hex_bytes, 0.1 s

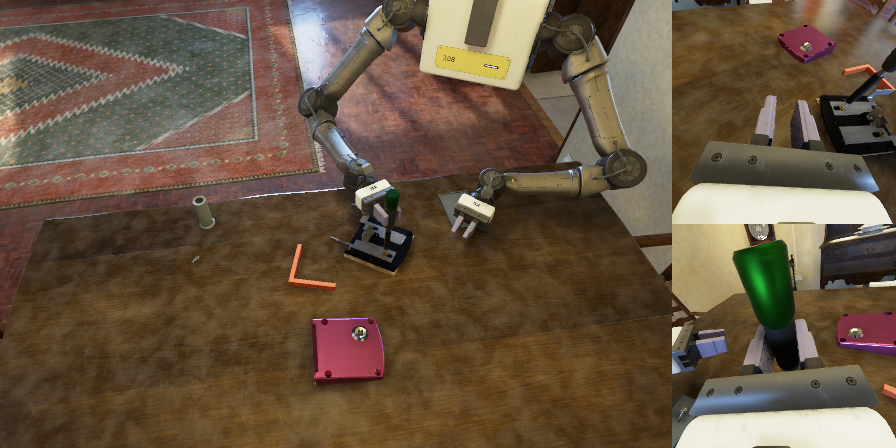R 130 897 762, 48 -2 -88, -88 0 -48, 29. L 322 964 752, -57 29 -77, -81 0 59, 22. Base. Camera 1095, -1 77 63, 100 1 0

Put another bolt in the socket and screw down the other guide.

7F67FF802800800800CF5800800800800800800C53800800800
